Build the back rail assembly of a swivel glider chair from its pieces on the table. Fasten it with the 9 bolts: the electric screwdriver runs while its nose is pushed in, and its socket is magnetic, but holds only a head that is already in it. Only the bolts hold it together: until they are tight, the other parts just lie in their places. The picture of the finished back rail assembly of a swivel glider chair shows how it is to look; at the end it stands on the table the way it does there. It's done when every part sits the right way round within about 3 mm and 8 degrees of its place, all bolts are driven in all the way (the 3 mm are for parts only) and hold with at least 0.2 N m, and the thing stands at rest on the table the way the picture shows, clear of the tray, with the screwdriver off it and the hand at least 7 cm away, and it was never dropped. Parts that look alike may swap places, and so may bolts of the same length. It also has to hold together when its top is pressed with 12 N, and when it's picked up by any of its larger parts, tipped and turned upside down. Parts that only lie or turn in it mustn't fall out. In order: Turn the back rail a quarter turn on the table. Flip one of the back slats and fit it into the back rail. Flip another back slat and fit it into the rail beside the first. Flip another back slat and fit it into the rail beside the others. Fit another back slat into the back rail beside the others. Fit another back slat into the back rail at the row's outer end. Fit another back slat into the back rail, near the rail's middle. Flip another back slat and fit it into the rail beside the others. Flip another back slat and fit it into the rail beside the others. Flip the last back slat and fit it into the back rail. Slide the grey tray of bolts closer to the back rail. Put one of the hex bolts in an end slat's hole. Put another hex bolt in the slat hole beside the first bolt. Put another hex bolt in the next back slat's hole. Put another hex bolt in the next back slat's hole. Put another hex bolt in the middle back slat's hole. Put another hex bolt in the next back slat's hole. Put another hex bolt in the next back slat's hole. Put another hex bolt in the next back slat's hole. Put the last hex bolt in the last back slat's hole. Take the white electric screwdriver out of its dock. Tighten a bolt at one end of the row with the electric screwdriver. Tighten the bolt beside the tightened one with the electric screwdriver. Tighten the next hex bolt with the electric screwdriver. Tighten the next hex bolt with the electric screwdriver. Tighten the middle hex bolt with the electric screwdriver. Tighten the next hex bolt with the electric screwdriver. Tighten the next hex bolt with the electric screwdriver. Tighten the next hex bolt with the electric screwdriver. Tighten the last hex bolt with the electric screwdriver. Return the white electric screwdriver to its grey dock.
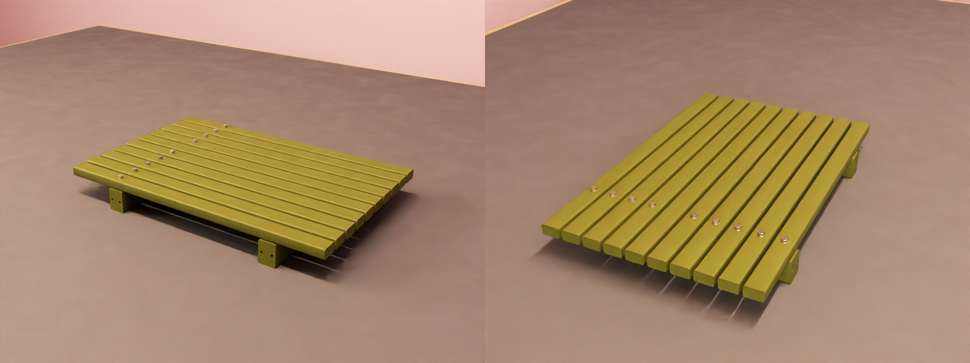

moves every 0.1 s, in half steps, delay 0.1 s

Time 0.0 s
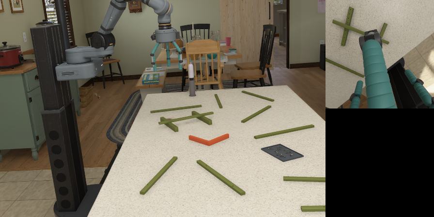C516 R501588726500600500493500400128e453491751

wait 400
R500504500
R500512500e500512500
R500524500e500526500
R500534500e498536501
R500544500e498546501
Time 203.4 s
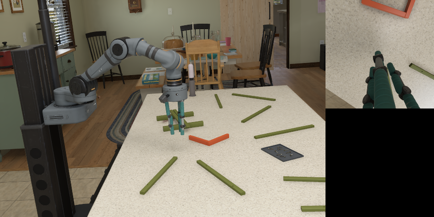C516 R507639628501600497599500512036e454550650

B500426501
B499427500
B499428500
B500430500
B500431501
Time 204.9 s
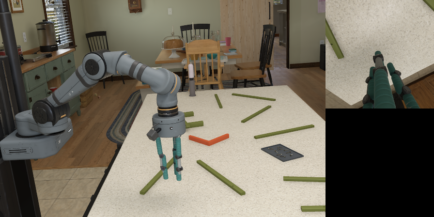C516 R500639527501600497599500512036e447550551

B500472500
B499477500
B500482500
B500488500
B500493500
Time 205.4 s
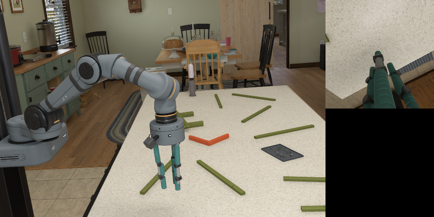C516 R499639513501600497599500512036e446550539

hold
hold
hold
hold
hold
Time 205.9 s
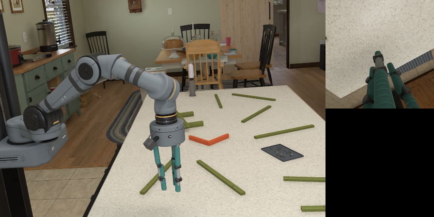C516 R499639513501600497599500512036e446550539

hold
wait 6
R497498503502504499500
R494496507504512498500
R489494511506522498500
R487492514509530496500
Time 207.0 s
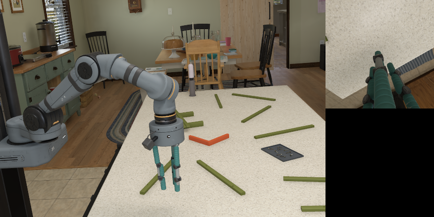C516 R498638514501600498600499506036e444548538

R483490520512538497500
R477488523516546497500
R474486526516550497500
R473486524517550499500
R474486526518548501500
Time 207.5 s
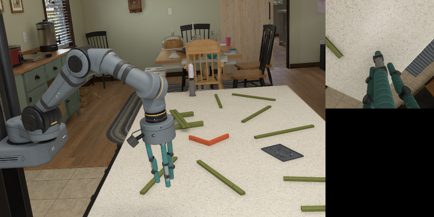C516 R492635520506599509594497465036e437542538

R475488524519548503500
R475488524519548505500
R475488524521548504500
R476492525522548506500
R476500525520548507500
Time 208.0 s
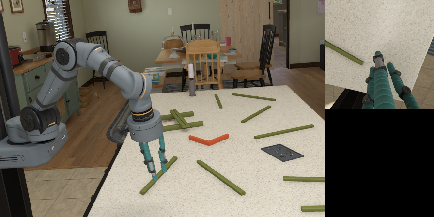C516 R485632526512597523568509427036e430537537

R478508525521546508500
R477514527522546510500
R476518525523546512500
R476520525523544512500
R477520527523544514500
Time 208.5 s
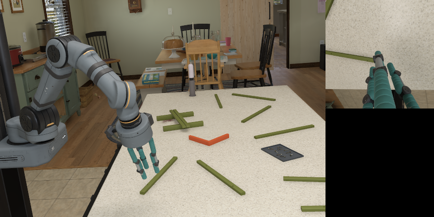C516 R479635534516592536529530409036e426535535

R477520527523544514500
R477520527524542516500
R478518525524542516500
R480516524522538517500
R483514522520532516500
